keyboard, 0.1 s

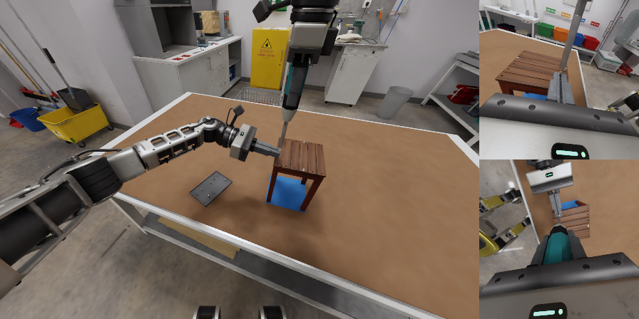R 113 139 340, 0 100 0, 27 0 96, 34. L 103 304 343, 94 18 -29, -29 0 -96, 2. Base. Head 0 44. Camera 530, 0 70 72, 100 0 0

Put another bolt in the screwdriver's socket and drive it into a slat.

R> f1 x33 L> x2
